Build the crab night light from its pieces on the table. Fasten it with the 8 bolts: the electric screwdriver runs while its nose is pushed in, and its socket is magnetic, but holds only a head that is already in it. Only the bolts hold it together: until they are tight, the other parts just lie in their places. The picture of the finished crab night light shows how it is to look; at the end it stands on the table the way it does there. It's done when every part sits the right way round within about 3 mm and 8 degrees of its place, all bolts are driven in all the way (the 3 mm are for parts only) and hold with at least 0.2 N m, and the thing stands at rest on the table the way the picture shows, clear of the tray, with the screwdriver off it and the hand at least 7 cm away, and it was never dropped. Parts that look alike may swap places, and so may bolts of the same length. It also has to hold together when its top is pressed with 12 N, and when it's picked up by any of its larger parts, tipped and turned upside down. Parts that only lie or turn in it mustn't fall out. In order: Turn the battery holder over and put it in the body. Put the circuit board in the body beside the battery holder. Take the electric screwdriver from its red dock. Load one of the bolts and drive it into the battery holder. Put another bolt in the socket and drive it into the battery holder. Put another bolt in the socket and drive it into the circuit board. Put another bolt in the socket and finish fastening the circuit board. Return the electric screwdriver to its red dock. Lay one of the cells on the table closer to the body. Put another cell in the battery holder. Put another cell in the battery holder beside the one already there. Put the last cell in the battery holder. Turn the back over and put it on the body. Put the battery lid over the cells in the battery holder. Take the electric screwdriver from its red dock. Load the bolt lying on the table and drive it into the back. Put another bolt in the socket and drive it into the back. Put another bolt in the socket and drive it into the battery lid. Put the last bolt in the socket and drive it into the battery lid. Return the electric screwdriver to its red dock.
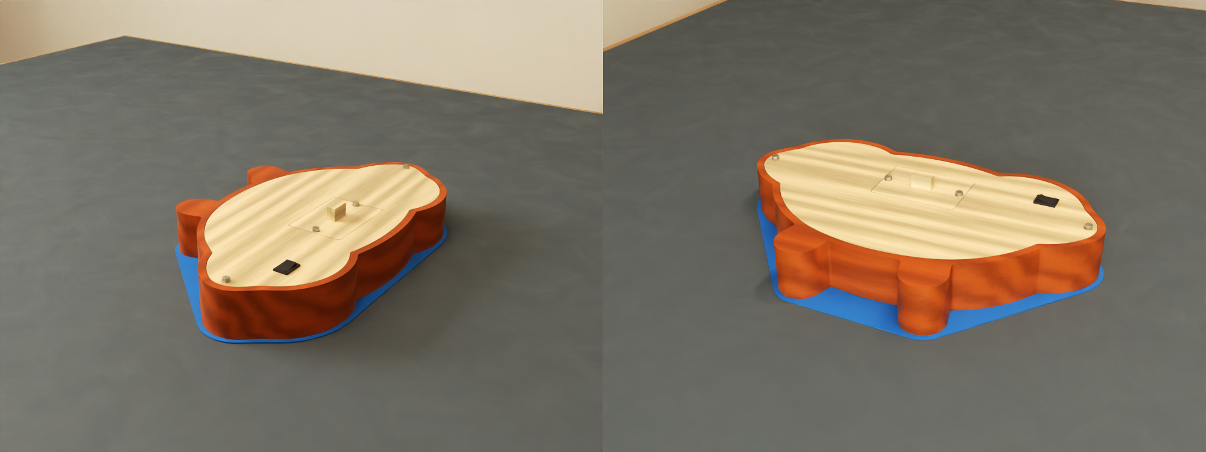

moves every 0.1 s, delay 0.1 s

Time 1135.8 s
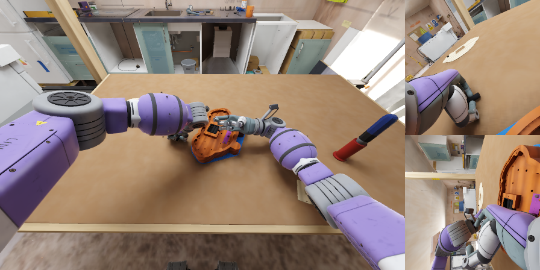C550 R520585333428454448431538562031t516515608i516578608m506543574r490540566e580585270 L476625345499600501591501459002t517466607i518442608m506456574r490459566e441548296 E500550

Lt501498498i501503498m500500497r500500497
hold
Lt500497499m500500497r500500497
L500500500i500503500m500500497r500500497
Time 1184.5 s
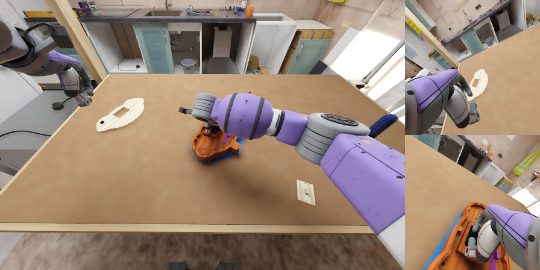C550 R513614352501600499540500592007t518530606i518559607m506543573r490540566e568558293 L430556323500600500535500406008t518469607i518437608m507457574r490460566e383515247 E500550

R500502500t501512495m500500497r500500497
R500502500t500498503i498508504m500500502r500500502
R500502500t499496504i498511506m500500503
R500503500
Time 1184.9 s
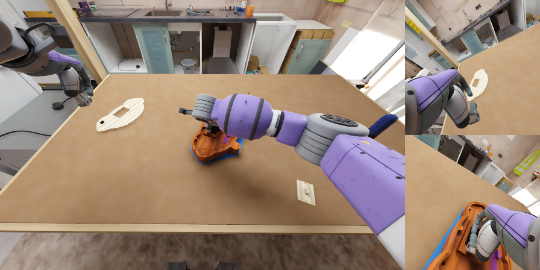C550 R513615352501600499540500592000t518537604i520554605m506543572r490540564e568558292 L430556323500600500535500406008t518469607i518437608m507457574r490460566e383515247 E500550

Ri499503501
Rt500499501i499502501m500500501
hold
Ri499502502
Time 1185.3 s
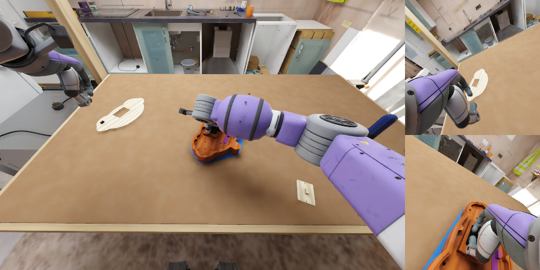C550 R513615352501600500540500592002t517534606i519559607m506543574r490540566e568559292 L430556323500600500535500406008t518469607i518437608m507457574r490460566e383515248 E500550

Ri499503502
hold
hold
hold
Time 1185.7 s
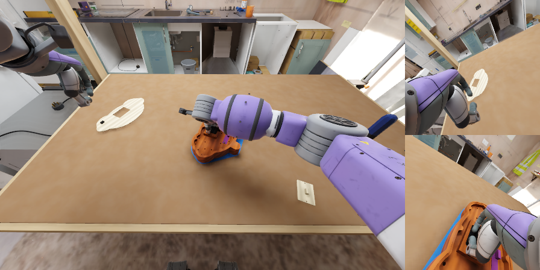C550 R513615352501600500540500592003t517534606i518560607m506543574r490540566e568559292 L430556323500600500535500406008t518469607i518437608m507457574r490460566e383515248 E500550

hold
Rt501499501
Ri499502502
hold
Rt500499501
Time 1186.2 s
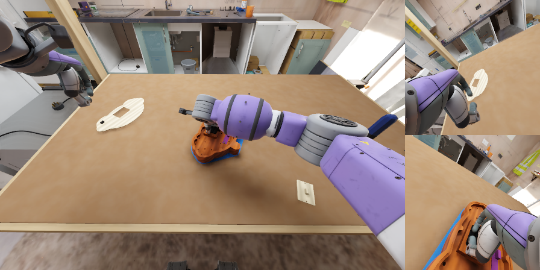C550 R513615352501600500540500592003t518534606i518561608m506543574r490540566e568559292 L430556323500600500535500406008t518469607i518437608m507457574r490460566e383515248 E500550

Ri499502501
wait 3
Rt500499500
hold
Rt499499500
hold
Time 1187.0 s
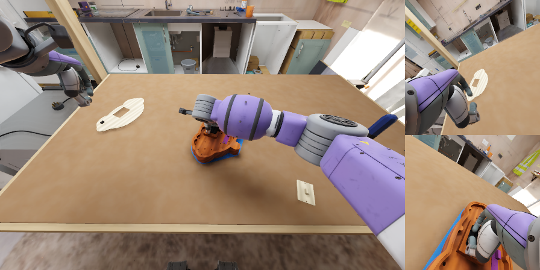C550 R513615352501600500540500592004t518533606i518561608m506543574r490540566e568559292 L430556323500600500535500406008t518469607i518437608m507457574r490460566e383515248 E500550

hold
hold
hold
Ri499501501
hold
hold
hold
hold
hold
hold
Rt501500500
hold
hold
hold
hold
hold
Ri499500501
Rt499500500
hold
hold
hold
hold
hold
hold
Ri499501501
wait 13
R500501500
R501500500
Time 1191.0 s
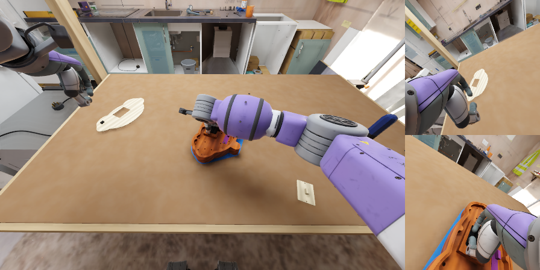C550 R513615352501600500540500592004t517533606i518561608m506543574r490540566e568559292 L430556323500600500535500406008t518469607i518437608m507457574r490460566e383515248 E500550

R501498500i499501500
R501496500
R500490500i500500499
R500484500
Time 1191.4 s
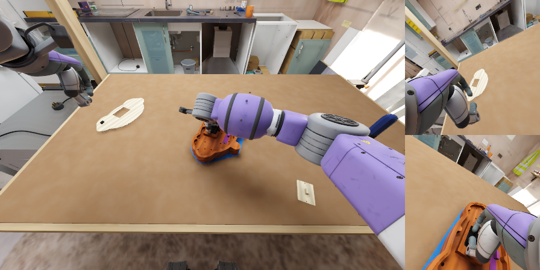C550 R513613352501600499540500592005t517533606i518562608m506543574r490540566e568558292 L430556323500600500535500406008t518469607i518437608m507457574r490460566e383515247 E500550

R502477499i500499500
R506473497e509485503
R514472493
R523472488500499500500
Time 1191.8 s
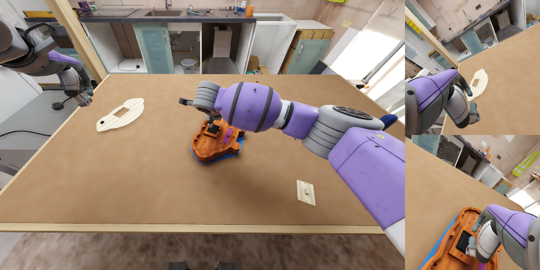C550 R515603351501600500540500592004t517533606i518561608m506543574r490540566e571554293 L430556323500600500535500406008t518469607i518437608m507457574r490460566e383515247 E500550

R531473485
R534475485499499500500
R535475485499499500500
R535474485500499500500e535484485
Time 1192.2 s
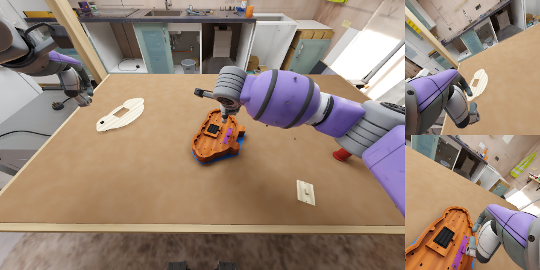C550 R528592345501600500539500592004t517533606i518561608m506543574r490540566e584549290 L430556323500600500535500406008t518469607i518437608m507457574r490460566e383515247 E500550

R535473484500499500500
R535473483499499500500
R536472483499499500500
R535474483499499500500
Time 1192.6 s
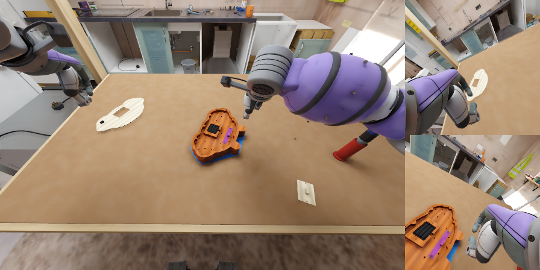C550 R543579338501600500537500593004t517533606i518561608m506543574r490540566e600543282 L430555323500600500535500406008t518469607i518437608m507457574r490460566e383515247 E500550

R534473484
R533473484500499500500e526483473
R534474484
R537474483499499500500
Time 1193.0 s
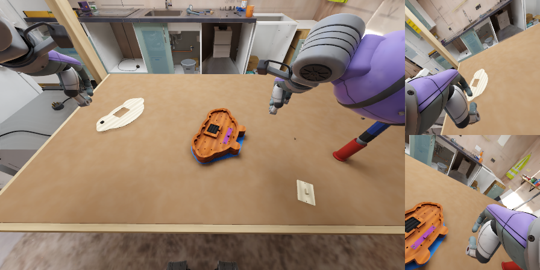C550 R558568331500600500536499593004t517533606i518561608m506543574r490540566e612537271 L430556323500600500535500406008t518469607i518437608m507457574r490460566e383515247 E500550

R534476484499499500500
R531477485500499500500
R523482489500499500500
R517488493
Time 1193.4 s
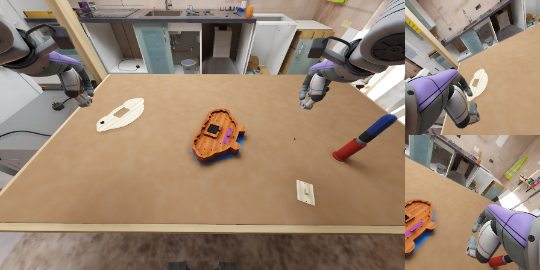C550 R573558324500600500535500594004t517533606i518561608m506543574r490540566e621532258 L430556323500600500535500406008t518469607i518437608m507457574r490460566e383516247 E500550

R509494496
R503498499
hold
hold
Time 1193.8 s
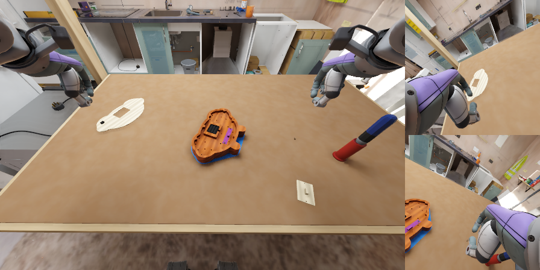C550 R576556323500600500534500594004t517533606i518561608m506543574r490540566e623530253 L430556323500600500535500406008t518469607i518437608m507457574r490460566e383516247 E500550

R500500500
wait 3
B500501500
B500506500
B499515500
B498523500
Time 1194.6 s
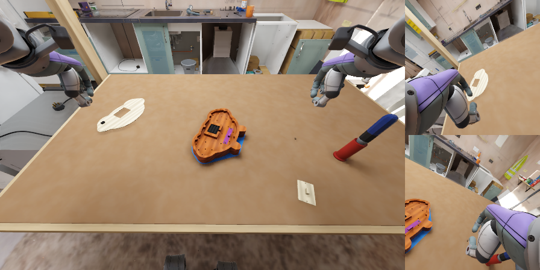C550 R576556323500600500534500594004t517533606i518561608m506543574r490540566e623530254 L430556323500600500535500406008t518469607i518437608m507457574r490460566e382515247 E500550

B498527500
B498525500
B499519500
B500511500
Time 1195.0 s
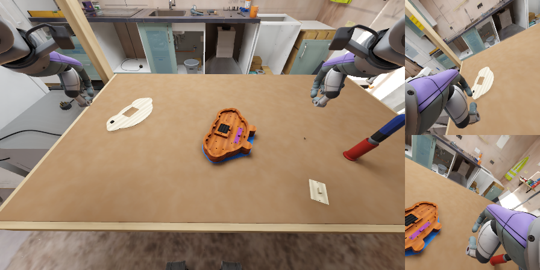C550 R571555325500600500534500594004t517533606i518561608m506543574r490540566e621529255 L425555324500600500535500406008t518469607i518437608m507457574r490460566e380514248 E500550

hold
hold
hold
hold
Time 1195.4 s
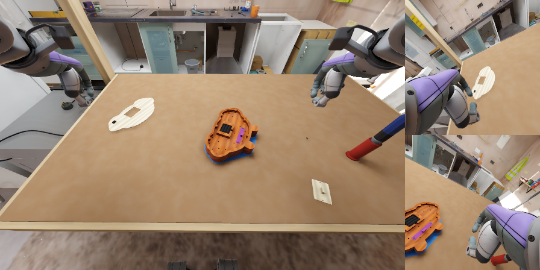C550 R573554325500600500535500594004t517533606i518561608m506543574r490540566e620529256 L427555326500600500534500406008t518469607i518437608m507457574r490460566e380514251 E500550

hold
hold
hold
hold
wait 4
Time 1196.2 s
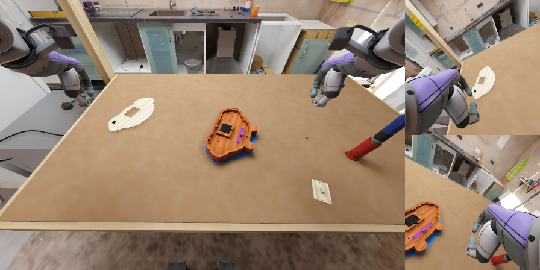C550 R574555331500600500535500594004t517533606i518561608m506543574r490540566e621530261 L427556331500600500535500406008t518469607i518437608m507457574r490460566e380515256 E500550

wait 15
Lt500501500i500499500
L499504504t499506500i499494499
L497509510t499511501i499488500
L495516517499499499500t498516504i498484503
L493522523498498499500t497516510i498483512
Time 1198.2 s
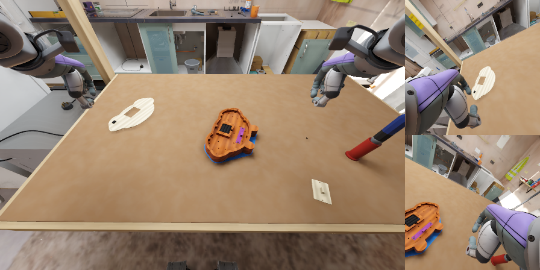C550 R574555331500600500535500594004t517533606i518561608m506543574r490540566e621530261 L427558334500600500535500406020t517477607i517428608m507457574r490460566e381515257 E500550

L491527527498498499500t498515515i498483517
L491528530498499499500t502518513i500483513
L491529531499499499500t502518508i500485505
L491530531499498500500t502517501i501487499e511503521
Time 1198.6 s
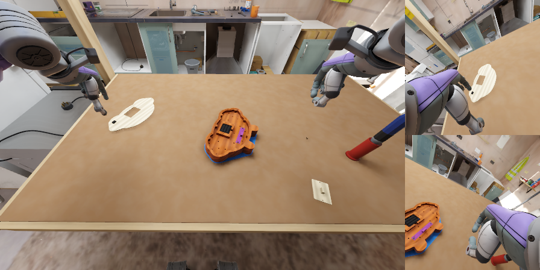C550 R574555331500600500535500594004t517533606i518561608m506543574r490540566e621530261 L423570346502600496537495407053t516499623i515405625m507457574r490460566e383517264 E500550

L490530531499498500500t498510499
L490529531499498499500
L490531531499498499500
L491530530499498499500
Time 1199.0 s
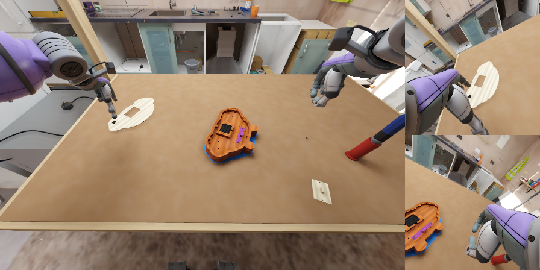C550 R574555331500600500535500594004t517533606i518561608m506543574r490540566e621530261 L419581358503600493539493408071t515512623i515395624m507457574r490460566e389520273 E500550

L491530531499499499500
L491529532499499499500e522512526
L493528529499498499500
L494527525499498500500
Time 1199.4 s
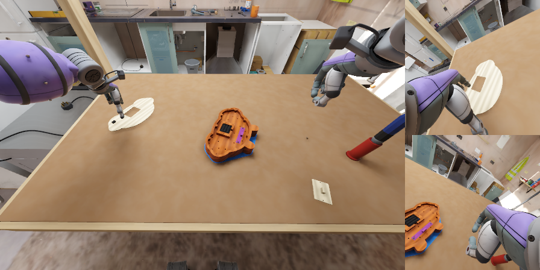C550 R573554325500600500535500594004t517533606i518561608m506543574r490540566e620529256 L415593366504599490541489409071t515512623i515394624m507457574r490460566e397523279 E500550

L495526518
L497525509
L498522504
L499518501
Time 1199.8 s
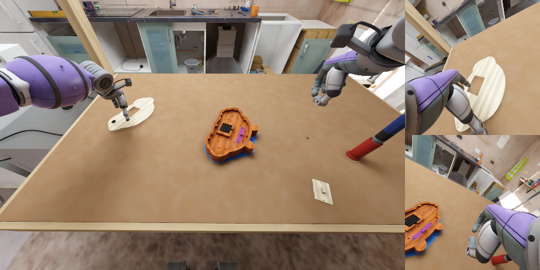C550 R573553325500600500535500594004t517533606i518561608m506543574r490540566e620529256 L413605374505599489542488410071t515512623i515394624m507457574r490460566e404530286 E500550

L500511500
L500505500500500500500
hold
hold
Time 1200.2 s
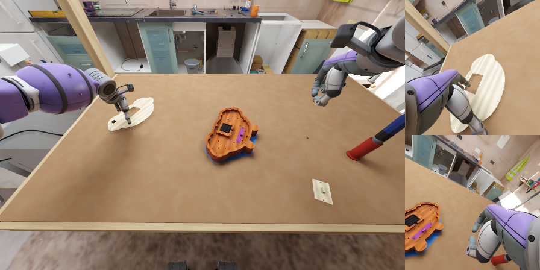C550 R573554325500600500535500594004t517533606i518561608m506543574r490540566e620529256 L413609374505599489542488410071t515512623i515394624m507457574r490460566e405533287 E500550

hold
L500500500
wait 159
L500502500
L501507500
L501512500
L501514500e506505503
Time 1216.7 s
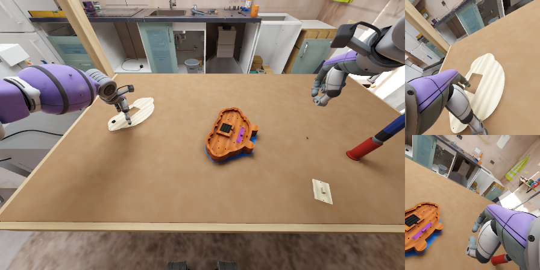C550 R573554325500600500535500594004t517533606i518561608m506543574r490540566e620529256 L413611374505599489542488410071t515512623i515394624m507457574r490460566e406534287 E500550

L500513499
L501510498
L501508495
L502502494
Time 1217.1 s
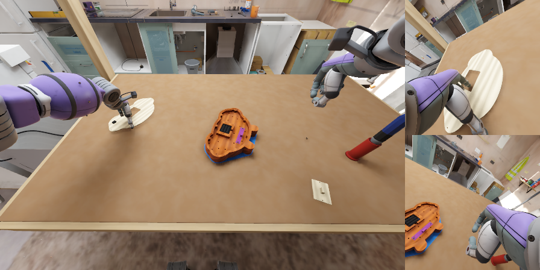C550 R574556331500600500535500594004t517533606i518561608m506543574r490540566e621530261 L413618379505599489542488410071t515512623i515394624m507457574r490460566e408538293 E500550

L502500491
L502499485
L501500481
L502501478
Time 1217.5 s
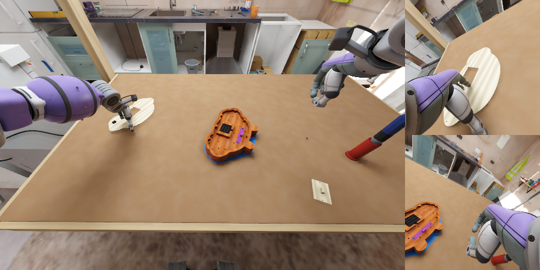C550 R574556331500600500535500594004t517533606i518561608m506543574r490540566e621530261 L414619374505599489542489410072t515512623i515394624m507457574r490460566e404537290 E500550

L503501478
L503501478e487493488
L502500477i499502501
L503500477
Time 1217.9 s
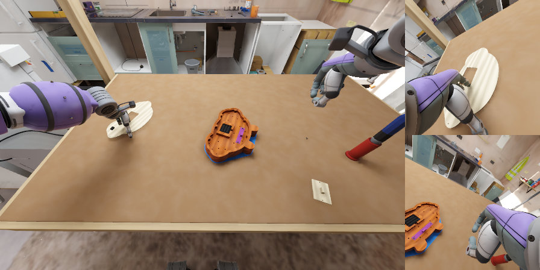C550 R574556331500600500535500594004t517533606i518561608m506543574r490540566e621530261 L415619365504599490542489410072t515512623i515393623m507457574r490460566e397535284 E500550

L503500478
L503500478
L502500478i500499500
L502500477
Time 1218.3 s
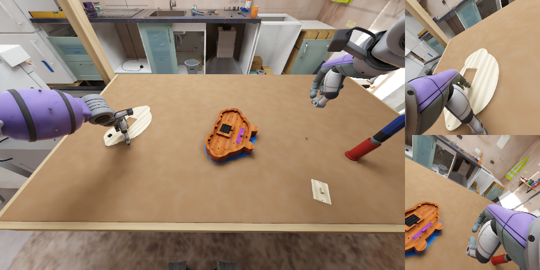C550 R574556331500600500535500594004t517533606i518561608m506543574r490540566e621530261 L417619355504599490542489410071t515512623i515396624m507457574r490460566e392534278 E500550

L502500477
L503500477i501499500e491497487
L503500477
L502500478
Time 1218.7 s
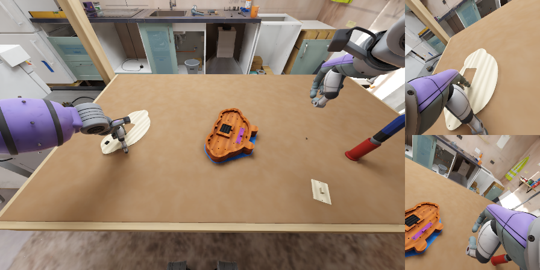C550 R574556331500600500535500594004t517533606i518561608m506543574r490540566e621530261 L417619346505599490542489410071t515512623i515395624m507457574r490460566e387533272 E500550

L502501477
L503501478
L503500482i499502501
L501498490
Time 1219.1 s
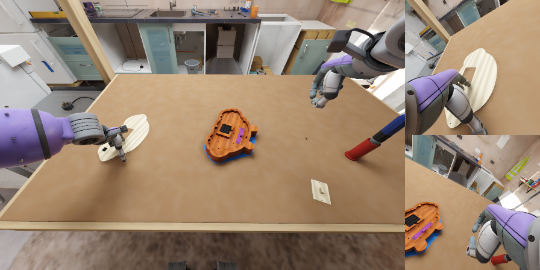C550 R574556331500600500535500594004t517533606i518561608m506543574r490540566e621530261 L419619336505599490542489410072t515512623i516393623m507457574r490460566e384534266 E500550

L501496499
L500491503
L500486503
L500481501i500499500
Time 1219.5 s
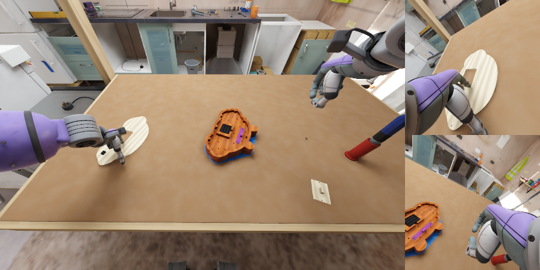C550 R574556331500600500535500594004t517533606i518561608m506543574r490540566e621530261 L419617334505599489542488410071t515512623i515395624m507457574r490460566e383533264 E500550

L501478500
L500478501e498491496
L500482500
L500491500
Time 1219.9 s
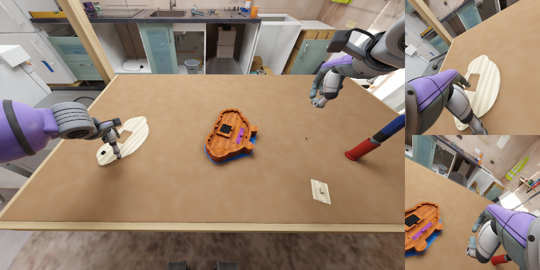C550 R574556331500600500535500594004t517533606i518561608m506543574r490540566e621530261 L419609334505599489542488410071t515512623i515395624m507457574r490460566e382530262 E500550

L500497500
hold
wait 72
Rt501496505i499506508m500500506r500500502
Rt501484515i497521516m499508527r500497516
